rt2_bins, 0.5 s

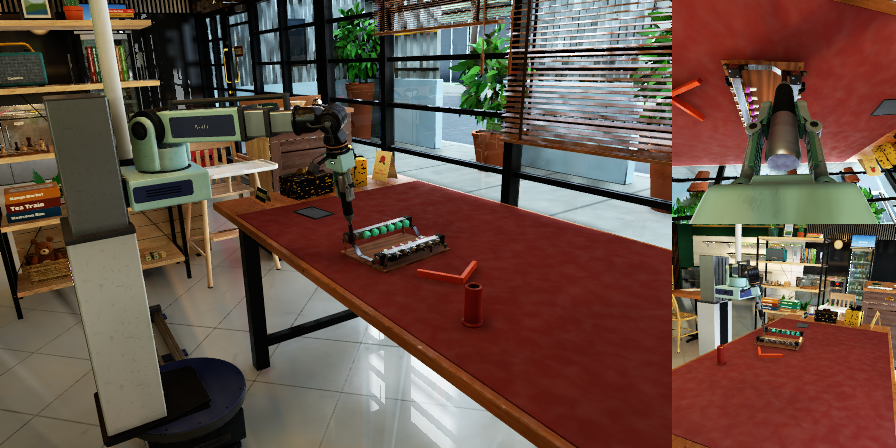R 468 -395 214, 20 11 -97, -20 98 7, 29. Base. Camera -264 -1641 593, 46 83 -31, 87 -50 -4

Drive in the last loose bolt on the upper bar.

0 140 135 130 118 143 127 251 128 128 128
